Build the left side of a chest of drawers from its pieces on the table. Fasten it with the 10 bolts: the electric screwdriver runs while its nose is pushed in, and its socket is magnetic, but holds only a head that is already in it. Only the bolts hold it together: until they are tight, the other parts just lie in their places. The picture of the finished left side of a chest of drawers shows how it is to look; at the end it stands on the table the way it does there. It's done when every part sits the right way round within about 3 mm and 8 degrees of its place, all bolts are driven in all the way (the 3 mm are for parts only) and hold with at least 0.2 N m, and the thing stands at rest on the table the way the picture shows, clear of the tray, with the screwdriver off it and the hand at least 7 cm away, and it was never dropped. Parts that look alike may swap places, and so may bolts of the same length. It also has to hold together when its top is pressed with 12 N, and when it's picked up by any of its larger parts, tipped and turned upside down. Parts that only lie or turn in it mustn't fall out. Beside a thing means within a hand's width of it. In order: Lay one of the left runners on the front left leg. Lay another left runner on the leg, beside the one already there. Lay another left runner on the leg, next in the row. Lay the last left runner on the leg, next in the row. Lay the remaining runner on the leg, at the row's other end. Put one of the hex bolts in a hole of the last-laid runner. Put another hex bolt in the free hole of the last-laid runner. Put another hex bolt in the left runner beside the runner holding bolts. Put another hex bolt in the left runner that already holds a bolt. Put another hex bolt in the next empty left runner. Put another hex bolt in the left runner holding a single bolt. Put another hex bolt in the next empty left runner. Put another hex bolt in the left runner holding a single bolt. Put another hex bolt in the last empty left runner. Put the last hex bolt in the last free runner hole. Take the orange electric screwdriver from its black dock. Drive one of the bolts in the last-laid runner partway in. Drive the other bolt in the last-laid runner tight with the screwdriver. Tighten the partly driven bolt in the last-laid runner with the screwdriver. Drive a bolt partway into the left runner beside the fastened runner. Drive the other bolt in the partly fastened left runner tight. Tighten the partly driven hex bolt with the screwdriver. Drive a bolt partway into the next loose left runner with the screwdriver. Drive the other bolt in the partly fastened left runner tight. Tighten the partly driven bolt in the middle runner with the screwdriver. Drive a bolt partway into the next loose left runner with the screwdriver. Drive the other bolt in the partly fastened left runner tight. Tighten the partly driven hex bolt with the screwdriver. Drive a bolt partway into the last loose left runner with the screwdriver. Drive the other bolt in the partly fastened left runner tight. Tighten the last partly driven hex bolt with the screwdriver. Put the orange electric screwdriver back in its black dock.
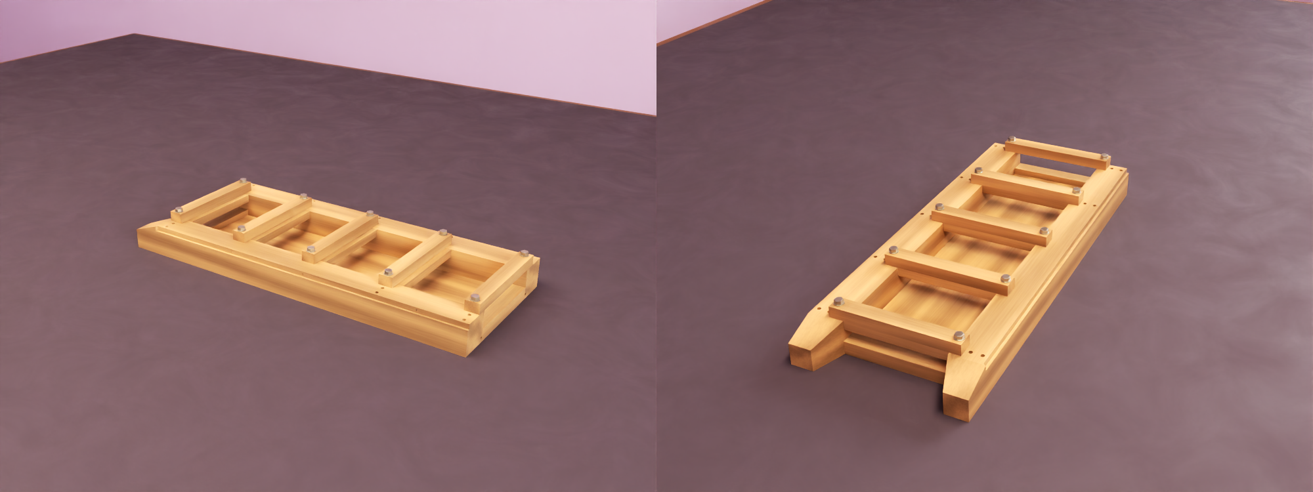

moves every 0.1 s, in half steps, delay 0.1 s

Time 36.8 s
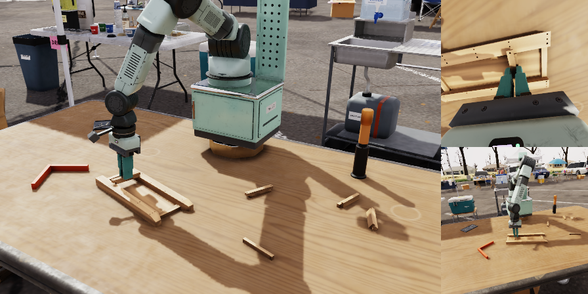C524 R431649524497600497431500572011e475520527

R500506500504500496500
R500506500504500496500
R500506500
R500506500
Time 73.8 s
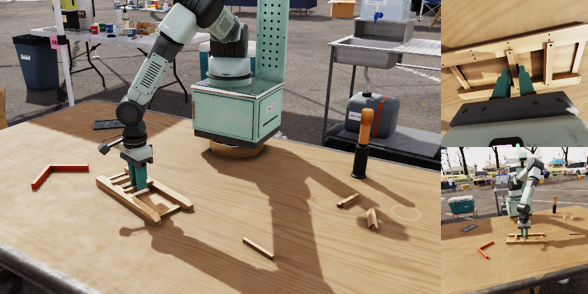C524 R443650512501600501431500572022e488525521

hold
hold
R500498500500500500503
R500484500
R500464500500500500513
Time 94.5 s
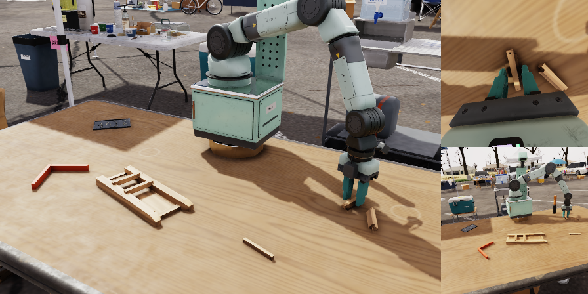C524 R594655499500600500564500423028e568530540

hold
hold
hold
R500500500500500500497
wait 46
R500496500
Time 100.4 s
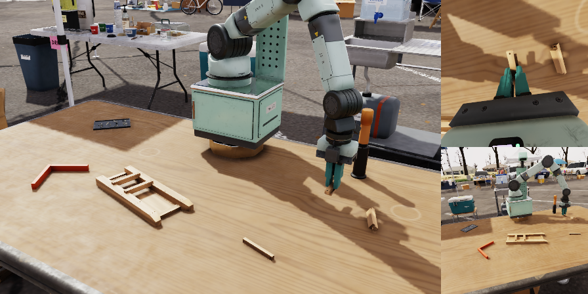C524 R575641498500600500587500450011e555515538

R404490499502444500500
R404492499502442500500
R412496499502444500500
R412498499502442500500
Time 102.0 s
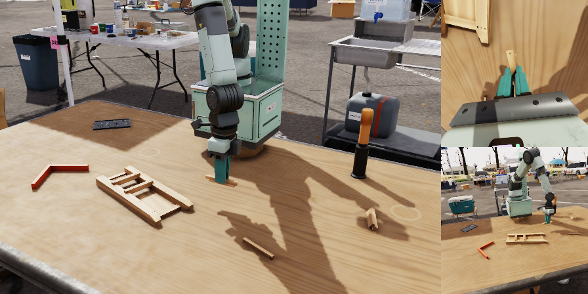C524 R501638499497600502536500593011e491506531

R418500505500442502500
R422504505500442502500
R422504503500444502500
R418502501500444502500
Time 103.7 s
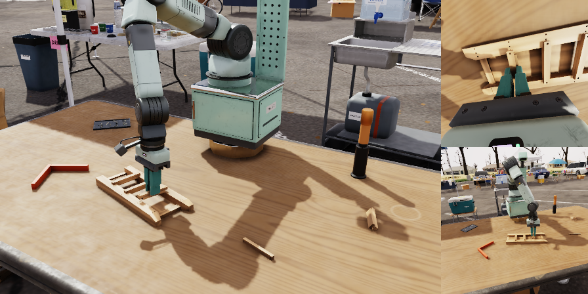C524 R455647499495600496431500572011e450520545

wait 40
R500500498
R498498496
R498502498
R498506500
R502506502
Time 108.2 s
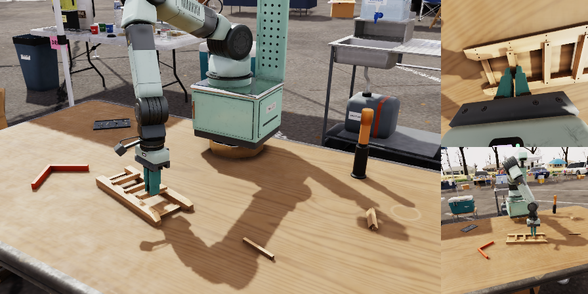C524 R454647499495600496431500572011e450520545

R504502502500500498500
R502502502502500498500
R500504502504500496500
R500506500504500494500
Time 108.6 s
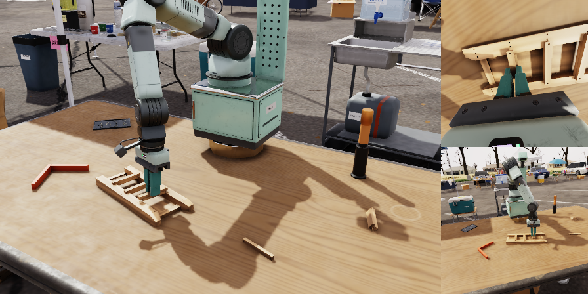C524 R455648499496600496431500572011e449521545

R500506500506500494500
R500506500504500496500
R500506500504500496500
R500506500
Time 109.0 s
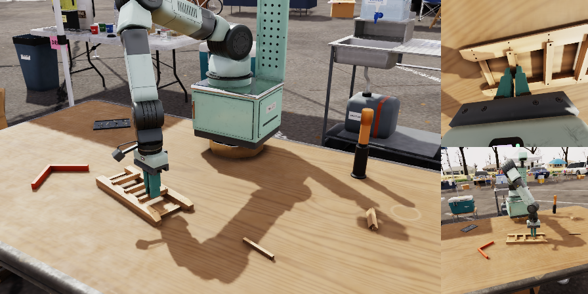C524 R455650499500600500431500572011e446524546

R500506500
R500500500
hold
hold
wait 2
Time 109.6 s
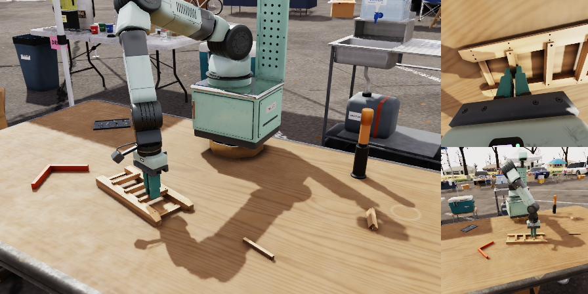C524 R455650499501600501430500572011e445526546

hold
hold
hold
hold
hold
hold
hold
hold
hold
hold
hold
hold
hold
hold
hold
hold
hold
hold
hold
hold
hold
hold
hold
hold
hold
hold
hold
hold
hold
hold
hold
hold
hold
hold
hold
hold
hold
hold
hold
hold
R500500502
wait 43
R500500500500500500511
hold
hold
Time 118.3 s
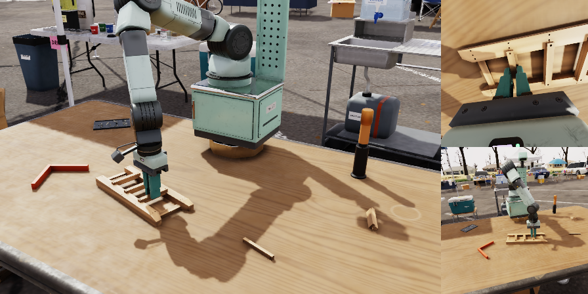C524 R455650499501600501430500572020e445525546

hold
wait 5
Re506496496
hold
hold
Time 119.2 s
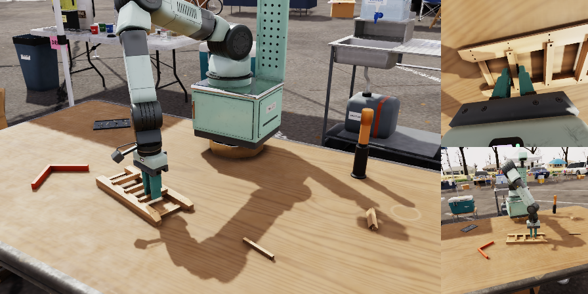C524 R455650499501600501431500572022e446525546

R500494500500500500503
R500478500
R504460500500502500510
R520448498500512500500
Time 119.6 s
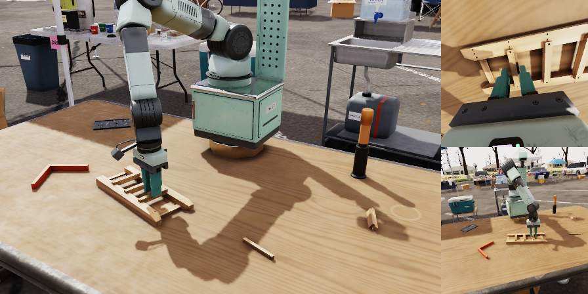C524 R455647499501600501431500572032e446523546

R542446495500526500503
R572462491500542500500
R594480487500552500500
R606490485500556500500
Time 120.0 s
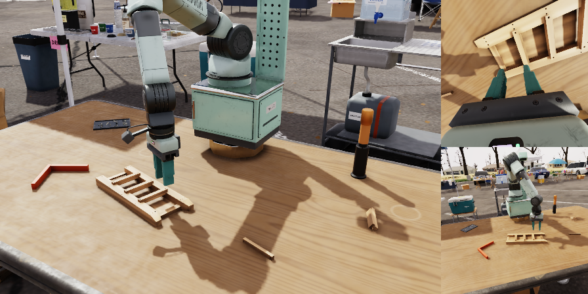C524 R466637498501600500450500586038e453514546

R604492485502558500505
R604494487502558498500
R600496485500558500500
R596496483500558500500
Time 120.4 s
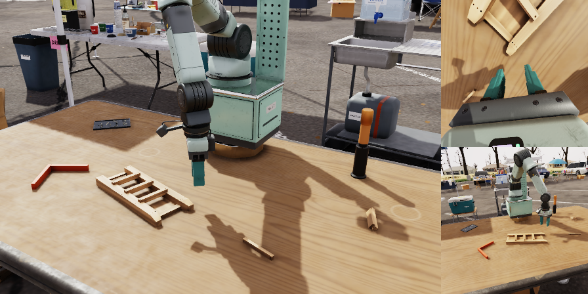C524 R489636495501600501491499600043e471509537

R596498481500558500505
R602500479500558500500
R602502479500556500500
R600500479500556500500
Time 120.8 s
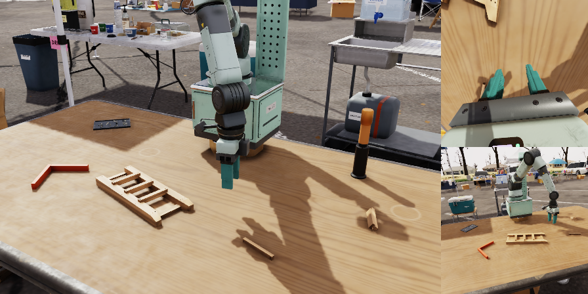C524 R511636491500600500534500594048e491507530

R602498479500556500505
R604496477500556500500
R604496475500554500500
R606500477498550500500
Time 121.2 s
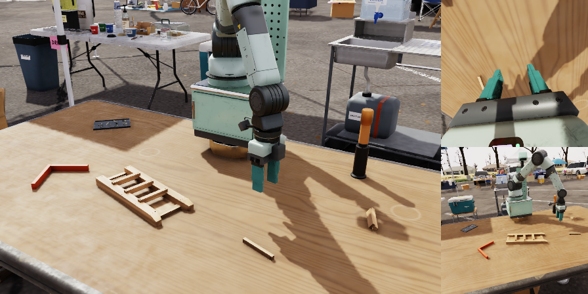C524 R533635486500600500570500572053e510509527

R606504483498548500504
R606504487500548498500
R606502489500548498500
R604502491500546500500
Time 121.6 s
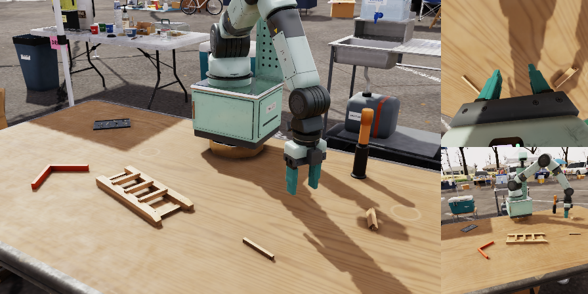C524 R557636482500600500591500541057e528513527

R606506493500544500504
R608510495500544500500
R606510499498542500500
R604508501498540500500
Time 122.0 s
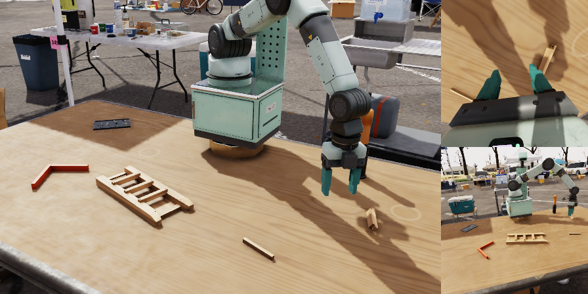C524 R580637481500600500600500509061e545520529

R596506499500536500503
R578508499500530500500
R558512499500524498500
R536516498498516498500
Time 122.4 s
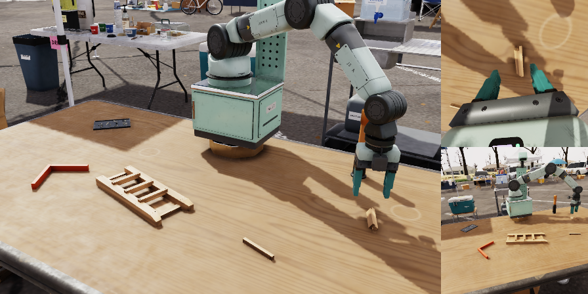C524 R599639481499600500599501483064e559530532

R518514498
R508510498500502500500
hold
hold
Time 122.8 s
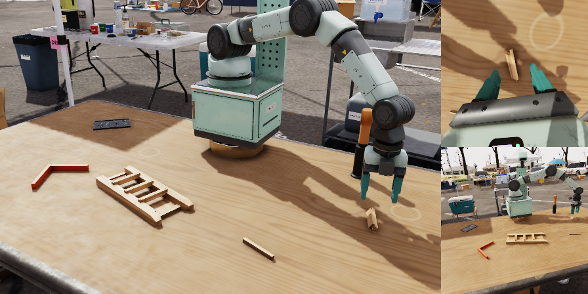C524 R603641480500600500597500477064e562534533

hold
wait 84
R498500500500500500488
R488506500
R476516498500500500477
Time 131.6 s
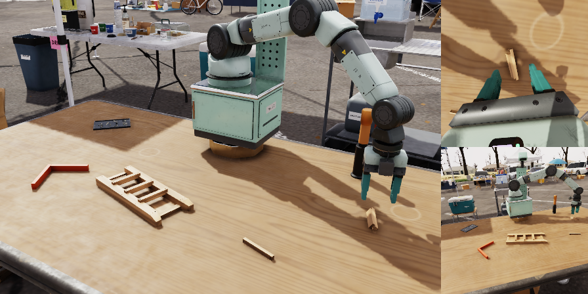C524 R602641480500600500597500478053e562534533

R464528496
R460538495
R470536498
R488530500
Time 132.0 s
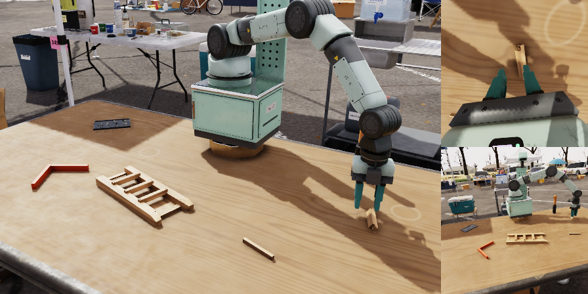C524 R595648480500600500597500478037e559535530

R496518500
R500506500500500500503
hold
R500500500
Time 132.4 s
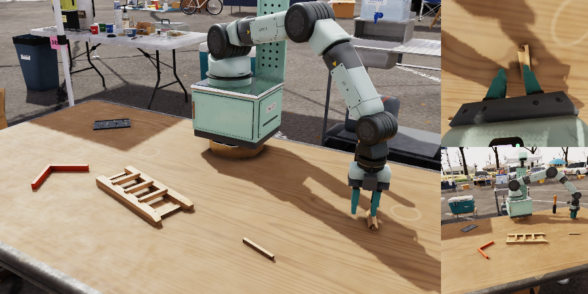C524 R594651480500600500597500478037e559538529

hold
R500500500500500500496
hold
hold
R500500500500500500507
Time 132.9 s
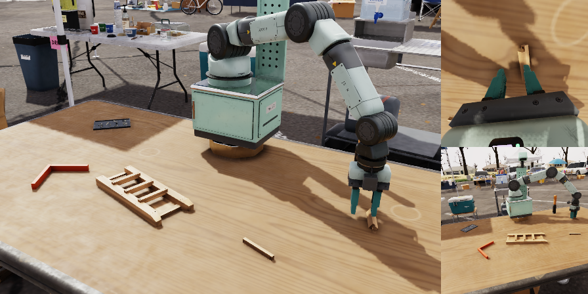C524 R594651480500600500597500478036e559538529

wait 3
R500506500
R500512500
R500512500
R500508500
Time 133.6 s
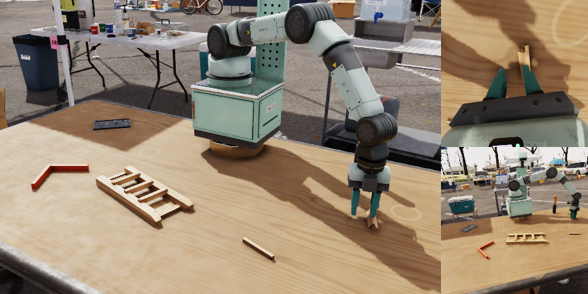C524 R594652480500600500597500478036e559539529

R492508502
R486506504
R482506504
R482506504
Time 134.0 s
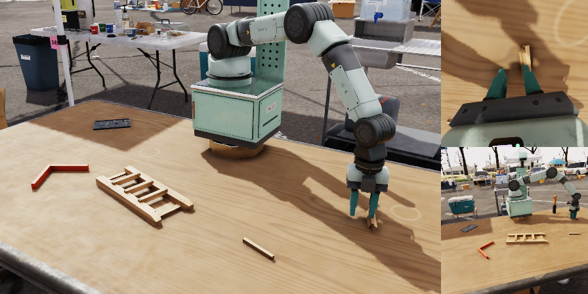C524 R593652480500600500598500478036e558538529

R484504504
R482506504
R482508504
R482506504
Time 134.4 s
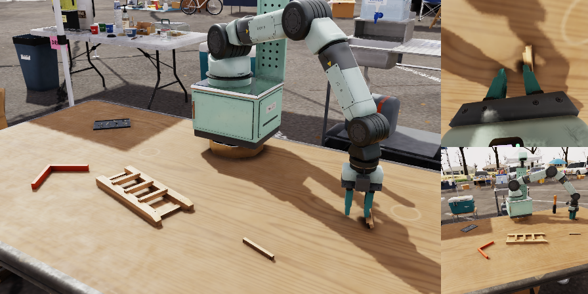C524 R590652481501600500598499478036e557536529

R482494504
R490484502
R524490494
R556498487
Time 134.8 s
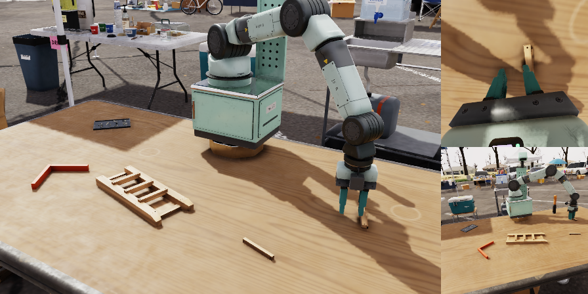C524 R587651481500600500597500478036e556533529

R544502493
hold
R500500498
hold
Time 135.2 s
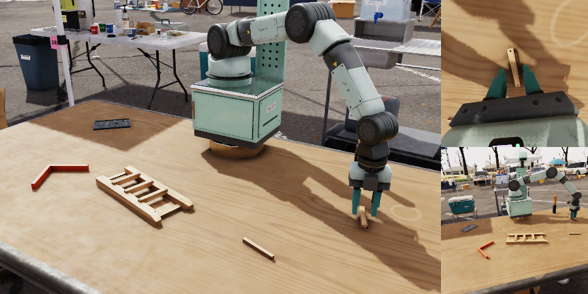C524 R594651480500600500597500478036e559538530

R500500500
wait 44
R500500500500500500503
R500506500
R500512500500500500496
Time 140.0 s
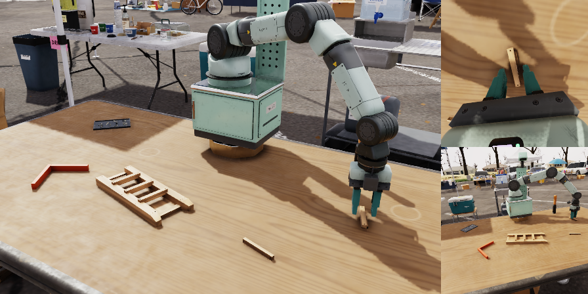C524 R594651479500600500597500478037e559538529

R500514502
R502512502500500500469
R502508500
hold
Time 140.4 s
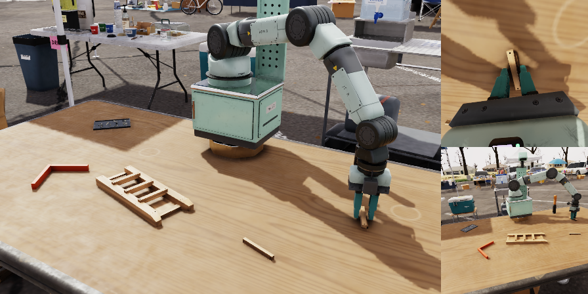C524 R595654480500600500597500478018e560540529

hold
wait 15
R496486500
R494466500
R478450500500490500500
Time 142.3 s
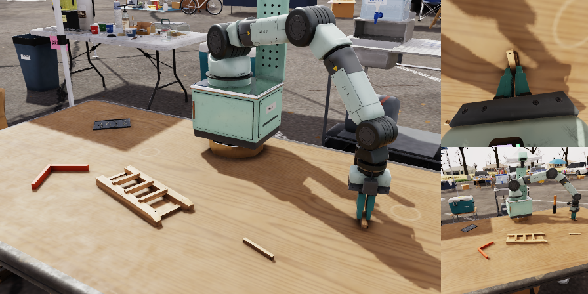C524 R594653480500600500597500478011e560539529

R456444501500478500500
R430452501500466500500
R408466501502454500500
R394476501502448500500
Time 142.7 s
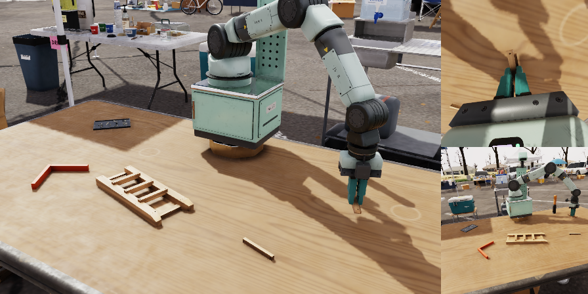C524 R585642480500600499600500493011e552527529

R390482501502446500500
R392490501502446502500
R394496501502446502500
R396496505502444502500
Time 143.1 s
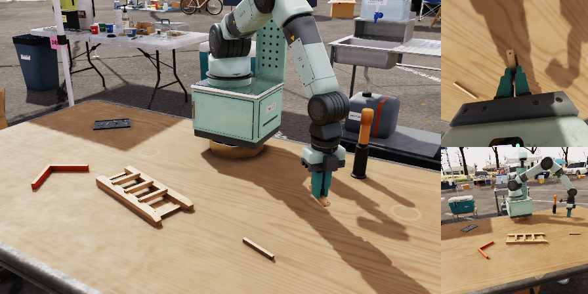C524 R562638480500600501595500533011e535518526

R396494507502444502500
R396494509502442502500
R400494511502442502500
R406496511502442502500
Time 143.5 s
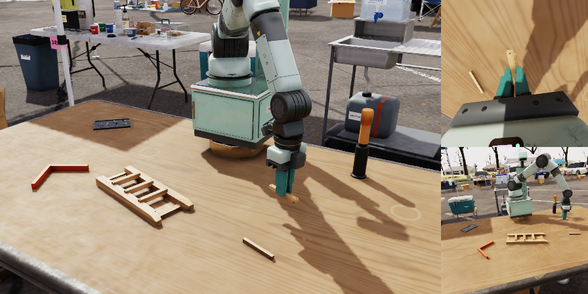C524 R539637481498600501572500569011e517513524

R406498511502442502500
R406500511502442502500
R402502509502442502500
R398500507500440502500
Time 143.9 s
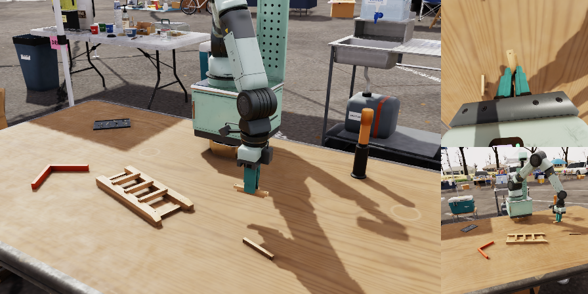C524 R519637484497600502537500593011e501511526

R404500507500440500500
R406500505500442502500
R410502509500444502500
R412500509500442502500
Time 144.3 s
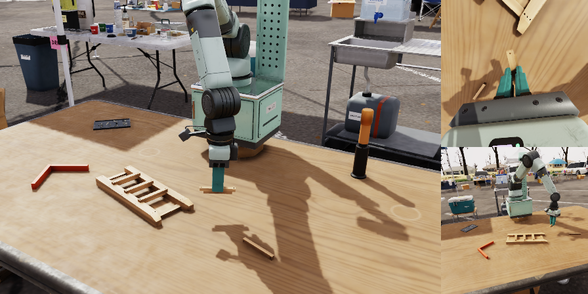C524 R497637485496600500492500600011e484511529

R412500507500442502500
R416504505500444502500
R418508503500446502500
R434520501498458500500
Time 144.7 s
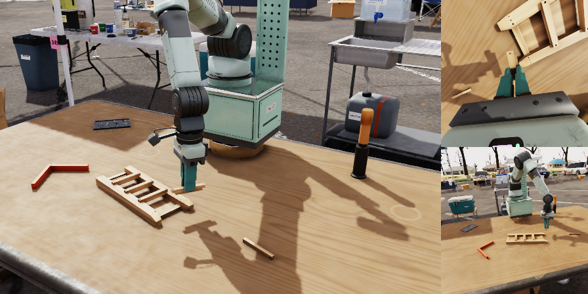C524 R478637487495600498451499587011e468513535

R448532501498468500500
R472538500500480500500
R490536500
R500522500
